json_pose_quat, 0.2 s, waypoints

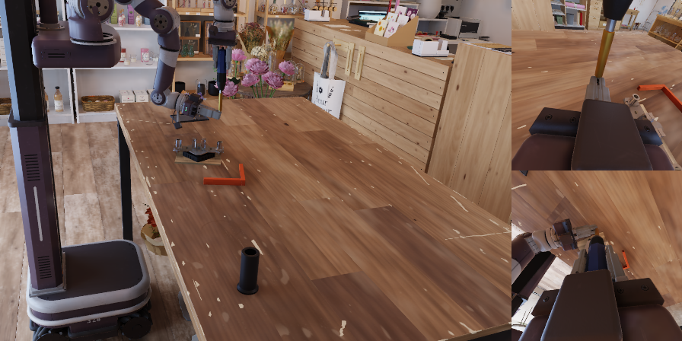R 500 -67 1069, 1 2 -100, 87 -50 0, 34. L 490 -64 884, 84 -50 -21, -51 -86 0, 3. Base. Camera -26 -1707 1426, 35 84 -40, 93 -36 7
{"right": {"position": [0.500, -0.067, 1.069], "rotation": [0.003, -0.865, -0.502, -0.010], "gripper": 0.034}, "left": {"position": [0.490, -0.064, 0.884], "rotation": [0.165, 0.749, -0.205, 0.607], "gripper": 0.003}, "base": [0.000, 0.000, 0.000]}

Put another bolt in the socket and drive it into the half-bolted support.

{"right": {"position": [0.499, -0.066, 1.064], "rotation": [0.006, -0.864, -0.503, -0.010], "gripper": 0.024}, "left": {"position": [0.491, -0.065, 0.886], "rotation": [0.166, 0.747, -0.205, 0.611], "gripper": 0.000}}
